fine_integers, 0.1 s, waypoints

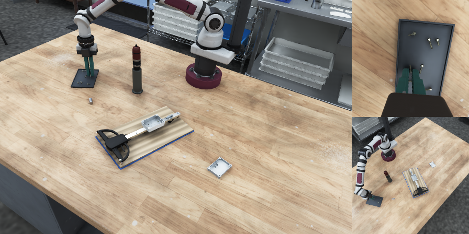R 294 -437 778, 4 3 -100, 54 -84 0, 6. Camera 1030 378 1448, -68 -33 -66, -50 86 8
29365,-43679,77791,-30006,-8818,-775,590

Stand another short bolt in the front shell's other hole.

29389,-43745,78542,-29993,-8836,-787,325
